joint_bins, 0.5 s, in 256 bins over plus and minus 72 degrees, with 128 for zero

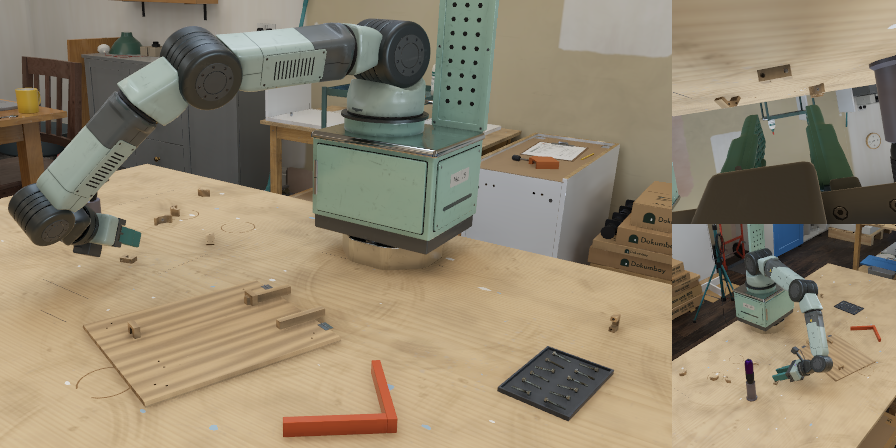R joints 17 86 -20 55 -19 88 -36, 355 -360 51, -84 -27 -47, 30 -95 0, 36. Camera 1094 614 485, -78 -53 -33, -57 82 2

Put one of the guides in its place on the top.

129 133 129 122 129 129 129 98
